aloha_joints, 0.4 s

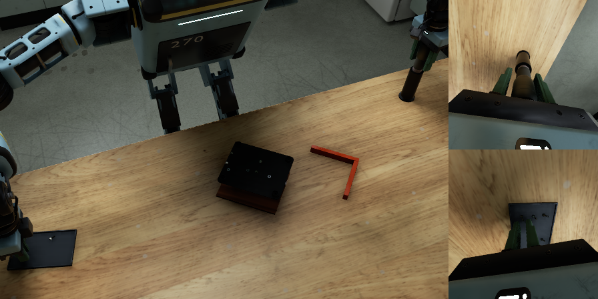R joints 92 72 -67 75 -97 84 96, 498 -581 29, 0 -1 -100, -100 7 0, 12. L joints 96 102 -66 110 -85 89 -77, 346 567 142, 0 0 -100, -100 -9 0, 46. Torso joints 356. Camera 1156 -321 1022, -61 22 -77, 35 94 -1
[1.680, 1.784, -1.152, 1.915, -1.489, 1.547, -1.335, 0.42, 1.607, 1.257, -1.166, 1.313, -1.698, 1.459, 1.683, 0.11, 0.356]

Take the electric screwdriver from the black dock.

[1.669, 1.787, -1.165, 1.918, -1.495, 1.522, -1.335, 0.42, 1.607, 1.256, -1.166, 1.313, -1.698, 1.460, 1.683, 0.11, 0.356]
